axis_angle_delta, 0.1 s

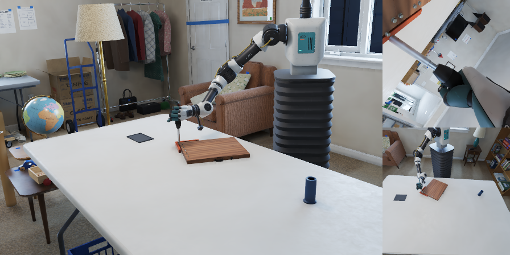R 330 -730 170, 3 -100 0, 100 3 4, 0, tips 35 65 102, 20 38 68, 5 37 68, -10 34 62, -23 34 57. Base. Camera 2206 -254 692, -94 -17 -29, -17 98 -4

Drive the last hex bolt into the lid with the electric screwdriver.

position: 0.2 0.0 -0.2; rotation: 0.98 -0.18 0.09 0.3; thumb: -0.1 0.4 -0.2; index: 0.1 0.8 -1.1; middle: 0.0 0.8 -1.1; ring: -0.1 0.9 -1.0; little: 0.0 0.9 -0.4
base: 0.0 0.0 0.0
